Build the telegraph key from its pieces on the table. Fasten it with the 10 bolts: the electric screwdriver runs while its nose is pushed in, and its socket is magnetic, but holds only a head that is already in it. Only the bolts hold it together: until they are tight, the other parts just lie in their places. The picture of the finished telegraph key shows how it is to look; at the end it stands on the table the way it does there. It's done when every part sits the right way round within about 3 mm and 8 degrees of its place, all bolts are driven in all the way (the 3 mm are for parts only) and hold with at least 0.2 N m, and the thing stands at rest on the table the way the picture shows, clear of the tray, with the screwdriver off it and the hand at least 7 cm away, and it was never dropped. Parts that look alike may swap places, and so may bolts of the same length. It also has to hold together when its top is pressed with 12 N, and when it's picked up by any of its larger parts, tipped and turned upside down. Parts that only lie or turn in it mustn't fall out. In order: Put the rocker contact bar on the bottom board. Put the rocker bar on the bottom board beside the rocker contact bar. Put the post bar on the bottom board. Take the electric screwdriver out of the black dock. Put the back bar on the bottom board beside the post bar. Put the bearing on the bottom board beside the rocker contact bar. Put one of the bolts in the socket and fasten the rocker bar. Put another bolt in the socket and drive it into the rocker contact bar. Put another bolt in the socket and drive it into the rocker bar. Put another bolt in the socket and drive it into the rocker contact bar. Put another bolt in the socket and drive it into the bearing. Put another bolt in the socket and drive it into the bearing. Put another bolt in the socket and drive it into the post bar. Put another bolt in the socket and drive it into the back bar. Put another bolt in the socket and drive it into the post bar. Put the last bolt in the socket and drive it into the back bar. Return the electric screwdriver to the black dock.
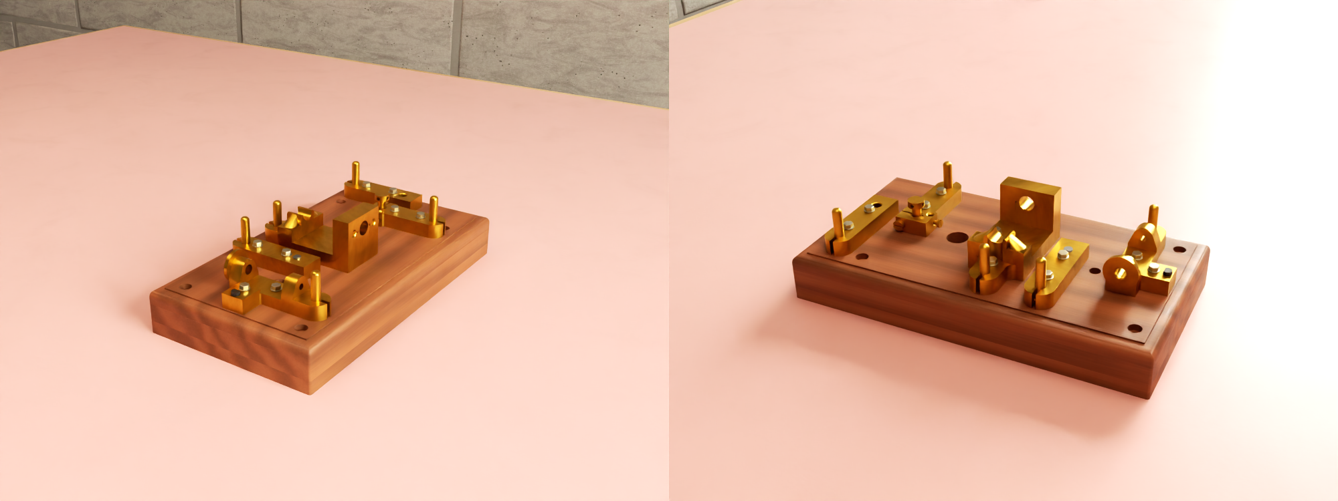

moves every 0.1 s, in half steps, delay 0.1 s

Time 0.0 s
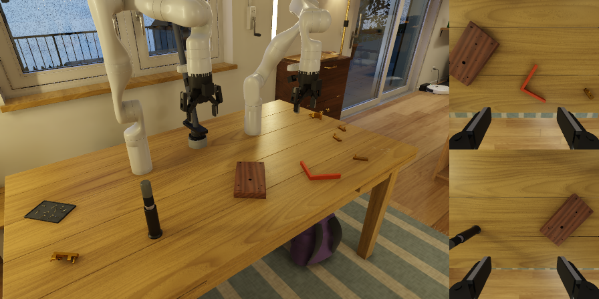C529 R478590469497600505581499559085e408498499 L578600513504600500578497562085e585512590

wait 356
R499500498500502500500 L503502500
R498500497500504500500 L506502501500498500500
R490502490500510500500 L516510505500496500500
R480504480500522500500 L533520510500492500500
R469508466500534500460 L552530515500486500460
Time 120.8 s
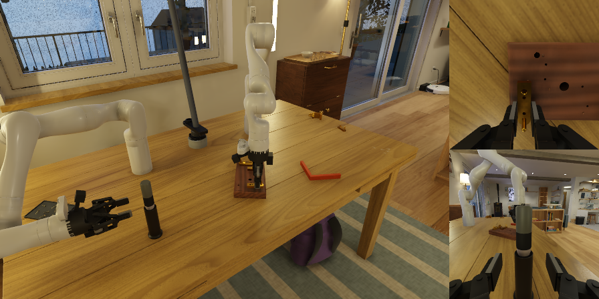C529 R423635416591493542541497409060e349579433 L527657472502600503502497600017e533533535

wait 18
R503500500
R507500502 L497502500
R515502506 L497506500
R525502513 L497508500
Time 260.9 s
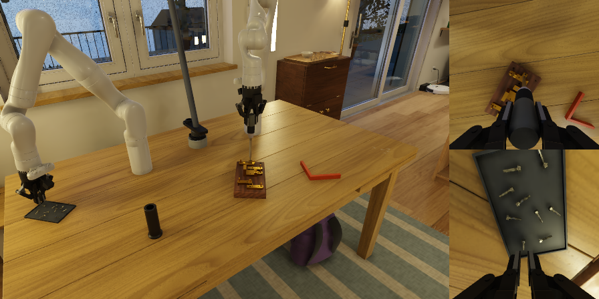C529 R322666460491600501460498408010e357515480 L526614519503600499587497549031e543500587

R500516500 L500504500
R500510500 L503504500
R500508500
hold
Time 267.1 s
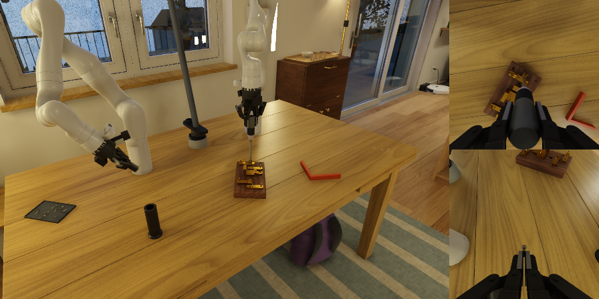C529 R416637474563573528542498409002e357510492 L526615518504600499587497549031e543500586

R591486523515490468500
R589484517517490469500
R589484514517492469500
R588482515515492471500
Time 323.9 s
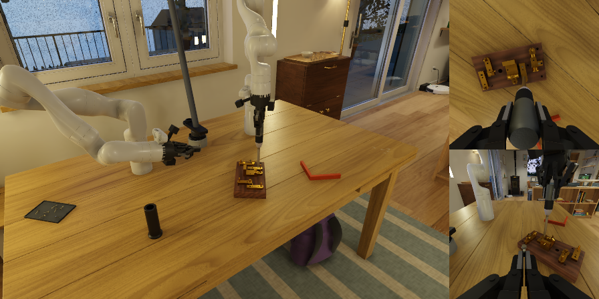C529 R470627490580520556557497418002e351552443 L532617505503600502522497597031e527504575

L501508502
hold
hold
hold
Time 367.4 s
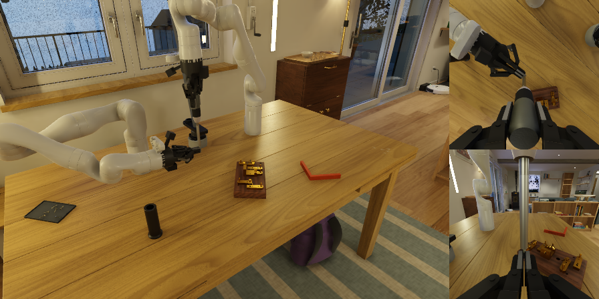C529 R470627489582505557557497418001e331594444 L472582491504600502522497598031e502518560

hold
hold
hold
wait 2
R500500500500500500514
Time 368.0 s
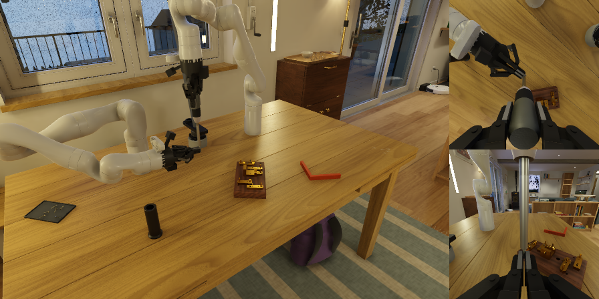C529 R470627489582505557557497418001e331594444 L472582491504600502522497598031e502518560

R500500500500500500504
hold
R498500497 L501498502
R491500495 L510496503
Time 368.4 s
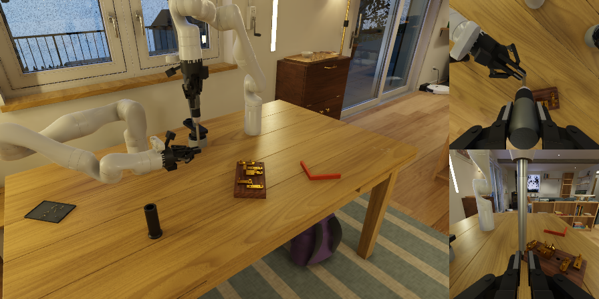C529 R470627489582505557557497418010e331594444 L472582491504600502522497598031e502518560

R480500488 L519496505
R467500483498500504500 L535502513
R450498478495498506500 L554510521
R433502476491496512500 L572518525
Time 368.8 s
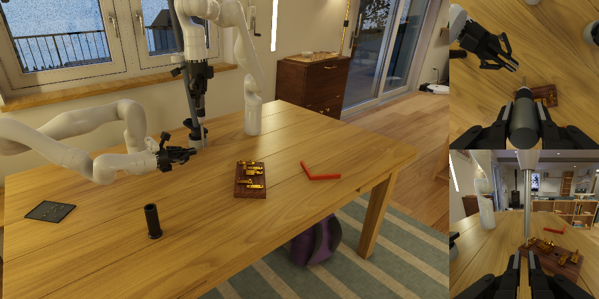C529 R465627486582507557557497418010e327592447 L478583493504600502522497598031e505516563

R418510473488496517500 L587526524e538464546
R406514474484494522500 L592532524
R402516478480492526500 L592534527
R398516483479490529500 L593534532
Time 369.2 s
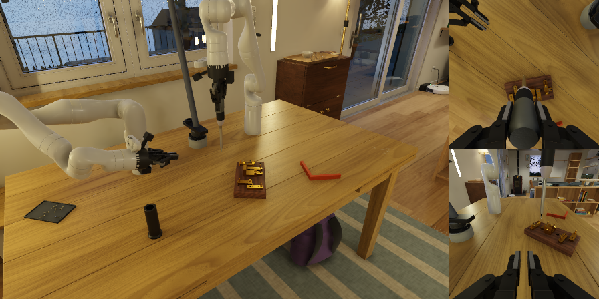C529 R447630481578523557560497420010e320574459 L496589498503600502522497598031e513508572

R393516487479490529500 L597538531499500498500
R388518486478490527500 L592536527
R388518480476490528500 L581536523
R387518479476490528500 L566534517
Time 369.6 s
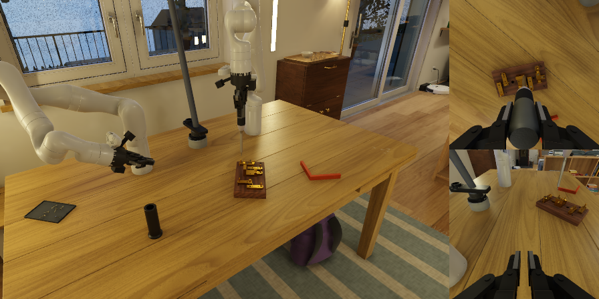C529 R423634478568547556565497424010e319554474 L516598504503600502522498597031e522503580

R387516479476490528500 L549538510
R387516481478490527500 L526538505
R388516480476490528500 L511540501
R388516480475490527500 L503536500e490506487
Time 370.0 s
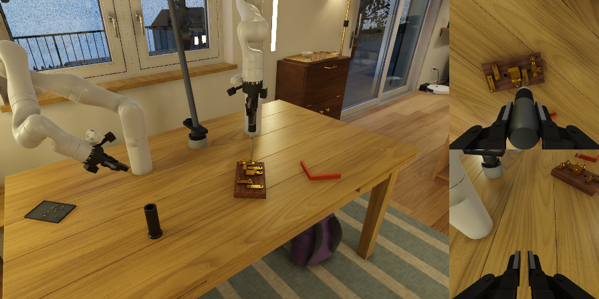C529 R400638474554568550570497428010e321541488 L525607506503600502522498598031e526502580

R390516476475490527500 L504530502
R390518476475492527500 L501520502
R391518473474492525500 L501510502
R391518473474492525500 L500504500
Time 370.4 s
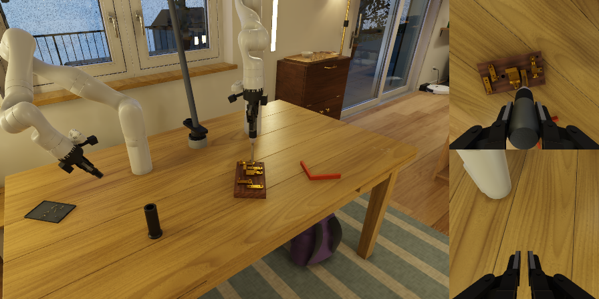C529 R376642469537585538574498433010e323532500 L525613506504600502522498598031e525503578

R394518474472492526500
R394516474472492526500
R392510475473490524500
R394508478473492524500
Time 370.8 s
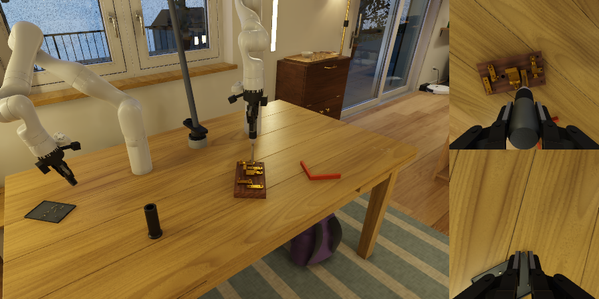C529 R353646464520595523578499438010e325528511 L525613506504600502522498598031e525503578

R400514479474494522500
R422526482479494516500
R450538488485496509500
R474546492491496505500
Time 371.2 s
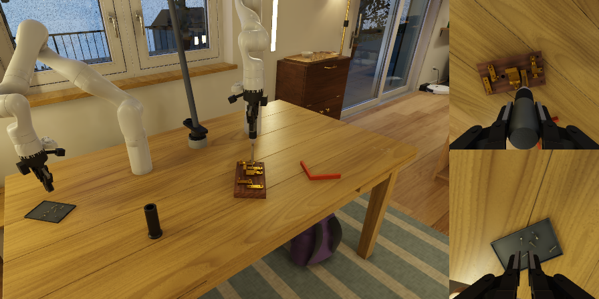C529 R334651460507599508581499441010e325527521 L525613506504600502522498598031e525503578

R486550495494498502500
R495548494
R499538496
R502526496
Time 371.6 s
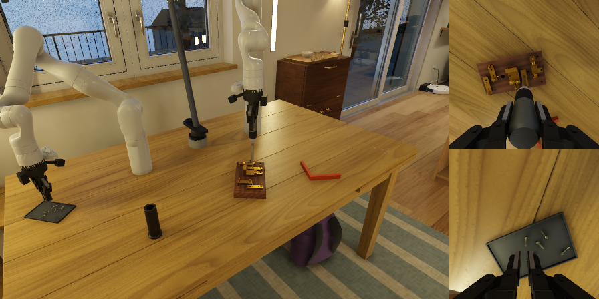C529 R331661459506600505581498442010e320532520 L525613506504600502522498598031e525503578

R502516499
R503508500499500498500
hold
hold
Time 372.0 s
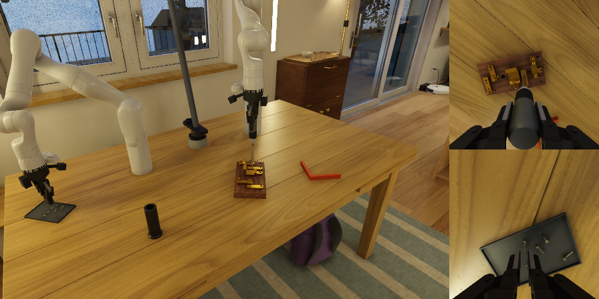C529 R332664459506600504582497442010e319534518 L525613506504600502522498598031e525503578

hold
hold
hold
hold
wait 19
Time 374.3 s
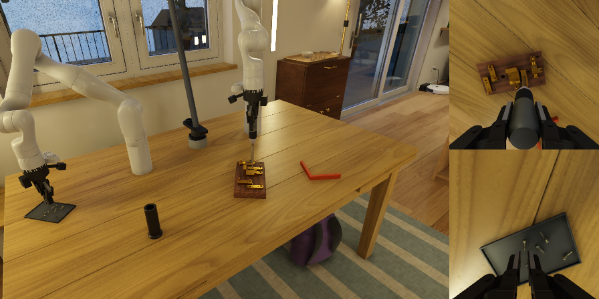C529 R332664459506600504582497442010e319534518 L525613506504600502522498598031e525503578

hold
hold
hold
hold
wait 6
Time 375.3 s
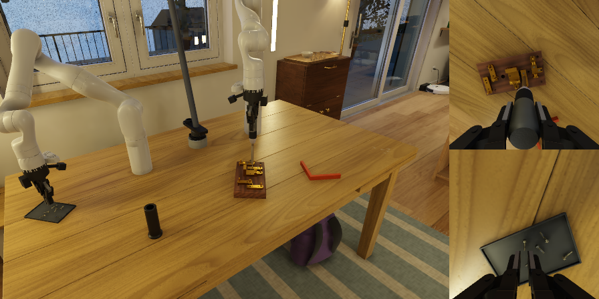C529 R332664459506600504582497442010e319534518 L525613506504600502522498598031e525503578

hold
hold
hold
hold
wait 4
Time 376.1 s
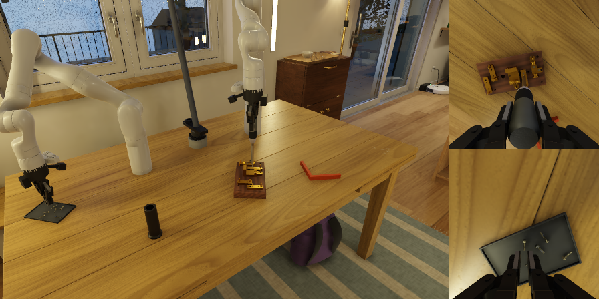C529 R332664459506600504582497442010e319534518 L525613506504600502522498598031e525503578

hold
hold
hold
hold
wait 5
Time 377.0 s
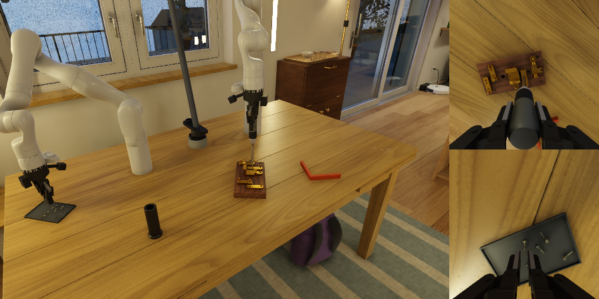C529 R332664459506600504582497442010e319534518 L525613506504600502522498598031e525503578

hold
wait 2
R500504500 L502500499
R499510498 L502502499
R500516500 L502504499
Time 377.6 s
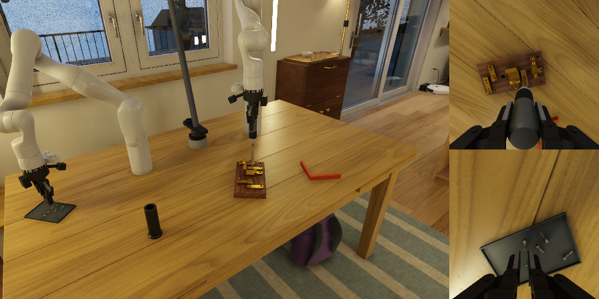C529 R331664459506600504581497442010e319534518 L525613506504600502522498598031e525503578

R499518498 L499506498
R500516500 L500504500
R500514500e492510496 L501504502
R500510500
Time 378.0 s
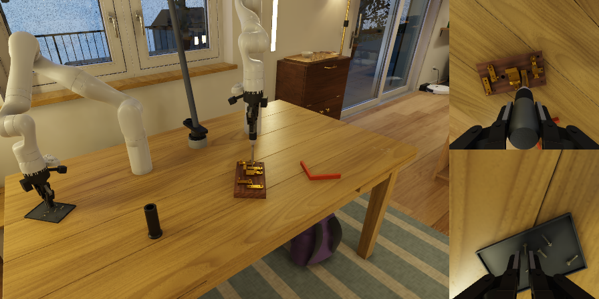C529 R331667458506600504582497442010e317537516 L525614506504600502522497598031e524504577

R500508500
R500504500
R501504502
hold
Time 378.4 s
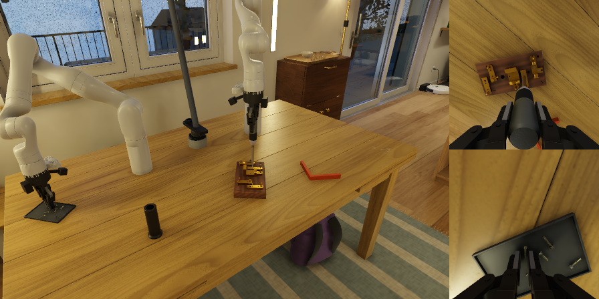C529 R331669458506600504582497442010e316538516 L526615506504600502522498598031e525504577

R500504500
hold
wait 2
R500504500500500500490
L500500500
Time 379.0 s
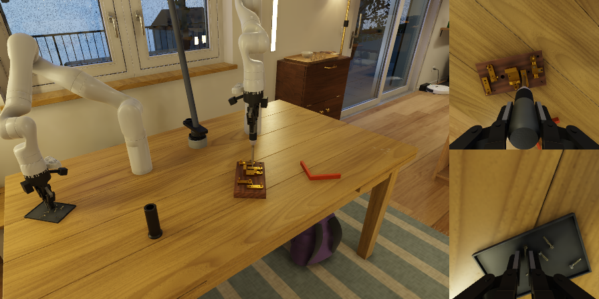C529 R331669458506600504582498442010e316538516 L526615506504600502522498598031e525504577

L500504500
R503504500 L500506500
L500506500
L498504501
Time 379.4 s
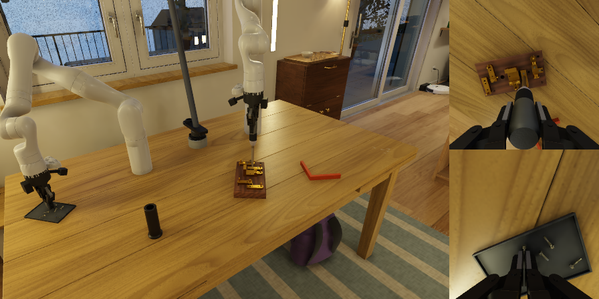C529 R331669458506600504582498442002e316538516 L526616506504600502522498598031e524504577

L496504505
L497502502
L499500493
L504500495
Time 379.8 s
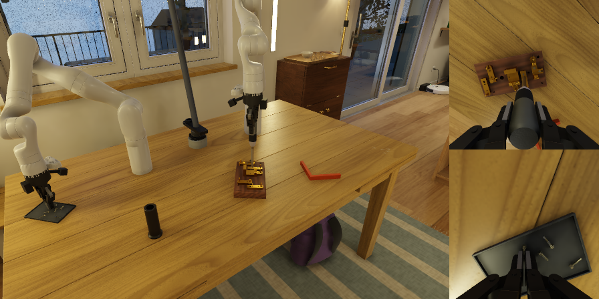C529 R331669458506600504582498442002e316538516 L525617507504600501522498598031e524504577

L502500506
L499500508
L495500496
L497500492
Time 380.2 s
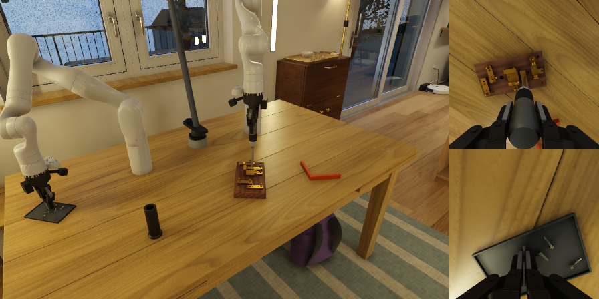C529 R331669458506600504582498442002e316538516 L525617507504600501522498598031e525503578

L504500499
L505500504
L496500501
L495500496
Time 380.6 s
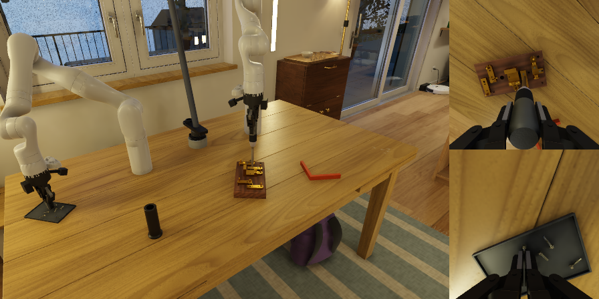C529 R331669458506600504582498442002e316538516 L526617506503600501522498598031e525504577

L505502496
hold
L503502500
L497502502
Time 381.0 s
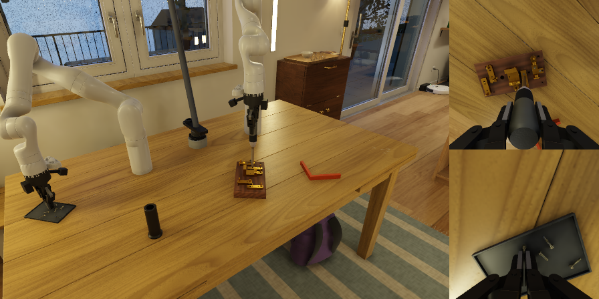C529 R331669458506600504582498442002e316538516 L526617506503600502522497598031e525504576

hold
L500502500
hold
hold
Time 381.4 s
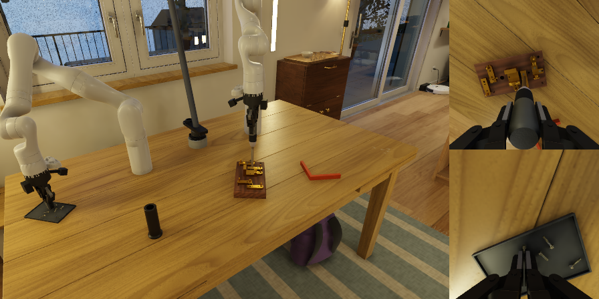C529 R331669458506600504582498442002e316538516 L525617506504600502522497598031e525504576

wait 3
R501502502 L500504500
R501498502 L500508500
R501490502 L500510500
R500476500 L500510500
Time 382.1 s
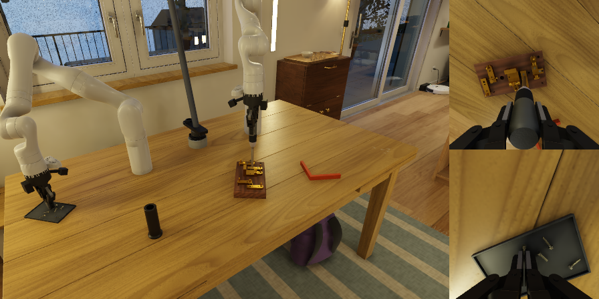C529 R332669459506600504582497442002e316538516 L525617506504600502522497598031e524504576

R504460499503500500500
R517450502506502498500
R533446507512502496500 L501510502
R557452511515504491500e518482484
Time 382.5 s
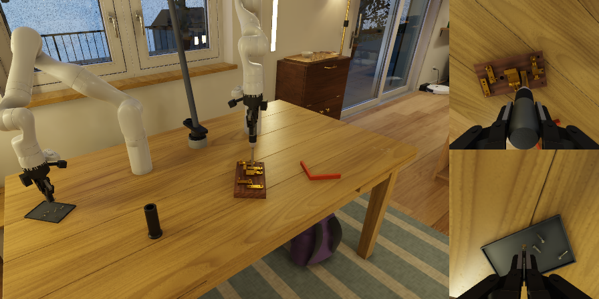C529 R334660459507600507581499441002e320533517 L525617506504600502522497598031e524504576

R584464513522506486500 L500508500
R600476518525506480500
R606480522526506478500 L498508501
R605482525527508476500
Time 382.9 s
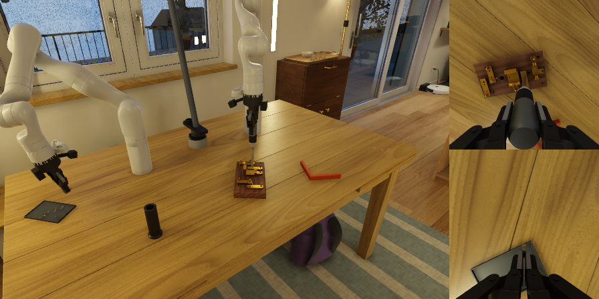C529 R352652462517596521579499438002e323530511 L525617506504600502522497598031e524504576

R607484523529508475500 L500508500
R607482521528508474500
R607478521526508475500 L500510500
R607476521526506475500
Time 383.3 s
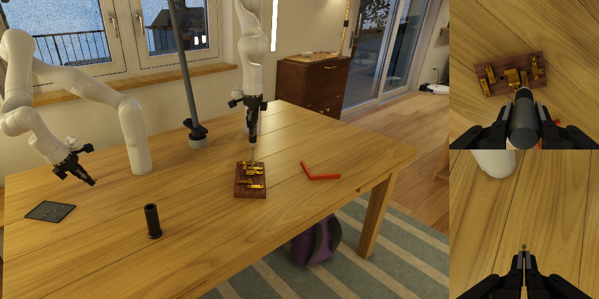C529 R375647467535586537574499433002e323533500 L525618506504600502522497598031e524504576

R610478521526506475500e484544444
R608480522526508472500
R608478525525508473500
R608478525525508473500 L500510500
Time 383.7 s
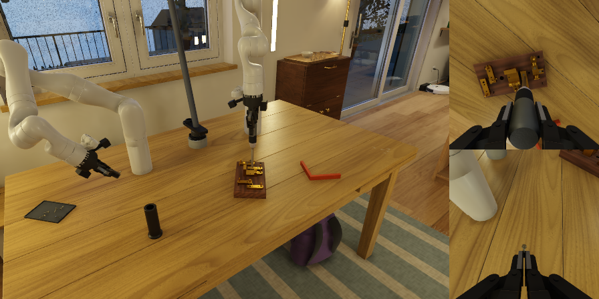C529 R398642472551570549571498429002e321540489 L525618506504600502522497598031e524504576

R610476524524508472500
R610476521524508472500
R610478521524510472500
R607480521522510473500
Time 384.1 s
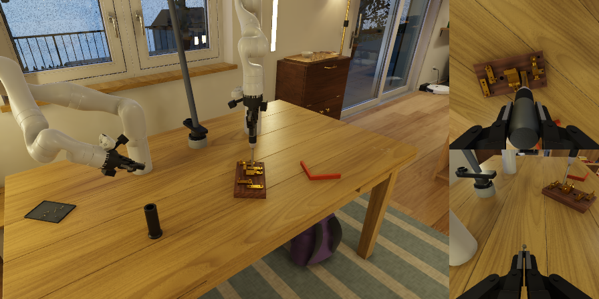C529 R421636476565550557567498426002e320551476 L525618506504600502522497598031e524504576

R604480520521510471500
R604480520521508471500
R604480520521508471500
R603480521520510474500 L500508503
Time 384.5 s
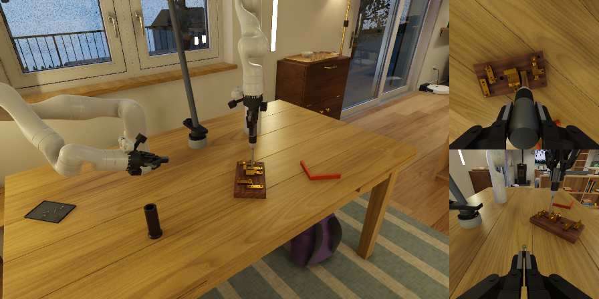C529 R443632480576527559562497422002e320568463 L525618506504600502522497598031e524504576

R596482522517510477500
R583488522512508480500
R567494524507504487500
R552496525505504494500
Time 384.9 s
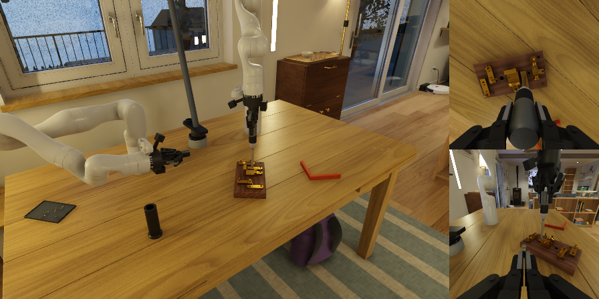C529 R462628485581508558558497419002e324589450 L525618506504600502522498598031e524504576

R538498523
R528500516
R516500511 L500508500
R508500504
